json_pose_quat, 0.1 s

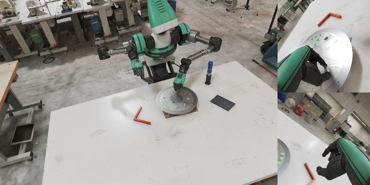R 528 -300 272, 42 0 -91, 91 0 42, 18, tips 15 24 124, 15 70 125, 6 43 74, -10 40 66, -21 39 60. L 511 -38 66, 1 -5 -100, -65 76 -4, 6, tips 15 -30 124, 16 -57 126, 7 -45 63, -10 -43 56, -22 -42 51. Base. Camera 1569 -506 1064, -75 12 -66, 26 96 -13
{"right": {"position": [0.528, -0.300, 0.272], "rotation": [0.151, 0.690, 0.691, 0.154], "gripper": 0.018, "thumb": [0.015, 0.024, 0.124], "index": [0.015, 0.070, 0.125], "middle": [0.006, 0.043, 0.074], "ring": [-0.010, 0.040, 0.066], "little": [-0.021, 0.039, 0.060]}, "left": {"position": [0.511, -0.038, 0.066], "rotation": [0.005, 0.345, -0.938, 0.022], "gripper": 0.006, "thumb": [0.015, -0.030, 0.124], "index": [0.016, -0.057, 0.126], "middle": [0.007, -0.045, 0.063], "ring": [-0.010, -0.043, 0.056], "little": [-0.022, -0.042, 0.051]}, "base": [0.000, 0.000, 0.000]}

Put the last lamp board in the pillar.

{"right": {"position": [0.529, -0.300, 0.272], "index": [0.015, 0.069, 0.125], "middle": [0.006, 0.044, 0.074]}, "left": {"position": [0.514, -0.039, 0.064], "rotation": [0.005, 0.344, -0.939, 0.023], "gripper": 0.000, "thumb": [0.016, -0.041, 0.121], "index": [0.018, -0.046, 0.122], "ring": [-0.011, -0.042, 0.056], "little": [-0.021, -0.041, 0.051]}}
